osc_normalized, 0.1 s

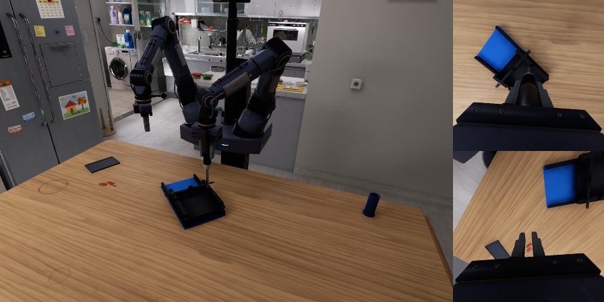R 401 -233 260, 0 1 -100, 71 71 1, 13. L 467 98 231, 0 0 -100, 1 100 0, 32. Base. Camera 1300 501 723, -83 -32 -46, -37 93 3

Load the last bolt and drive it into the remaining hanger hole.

[0.000, 0.000, 0.000, 0.000, 0.000, 0.000, 0.76, 0.000, 0.000, 0.000, 0.000, 0.000, 0.000, 0.60, 0.000, 0.000, 0.000]
